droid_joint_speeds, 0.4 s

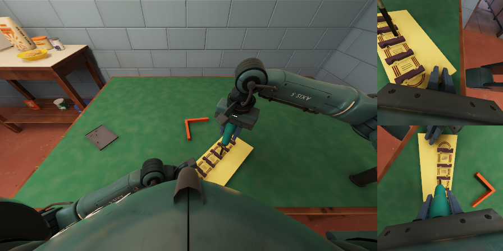R joints 80 42 -75 120 -93 101 -73, 380 -139 171, 1 -1 -100, 50 86 0, 35. L joints 13 29 -57 126 -131 60 -27, 249 -60 27, 0 -77 -64, -100 0 0, 10. Torso joints 348. Base. Head 0 48. Camera 108 0 514, 67 0 -74, 0 -100 0

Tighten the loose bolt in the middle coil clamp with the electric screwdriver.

[0.00, 0.00, 0.00, 0.00, 0.00, 0.00, 0.00, 0.99, 0.00, 0.00, 0.00, 0.00, 0.00, 0.00, 0.00, 0.91, 0.000, 0.000, 0.000, 0.000, 0.00, 0.00]
